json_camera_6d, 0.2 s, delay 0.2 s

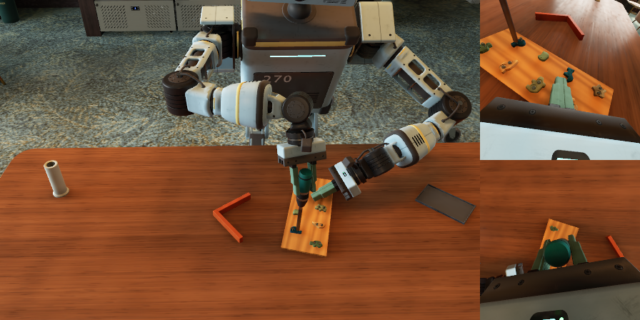R 164 72 1046, 12 96 26, -96 18 -21, 33. L 231 110 1253, -85 50 18, -19 -61 77, 0. Base. Camera 893, 0 -78 -63
{"right": {"position": [0.164, 0.072, 1.046], "rotation": [0.250, 0.223, -0.942, -0.961, 0.176, -0.214], "gripper": 0.033}, "left": {"position": [0.231, 0.110, 1.253], "rotation": [-0.496, -0.618, -0.610, -0.192, -0.607, 0.771], "gripper": 0.000}, "base": [0.000, 0.000, 0.000]}

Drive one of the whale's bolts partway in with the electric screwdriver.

{"right": {"position": [0.164, 0.073, 1.045], "rotation": [0.250, 0.224, -0.942, -0.961, 0.176, -0.214], "gripper": 0.000}, "left": {"position": [0.234, 0.119, 1.263], "rotation": [-0.521, -0.596, -0.612, -0.191, -0.617, 0.763], "gripper": 0.000}, "base": [0.000, 0.000, 0.000]}
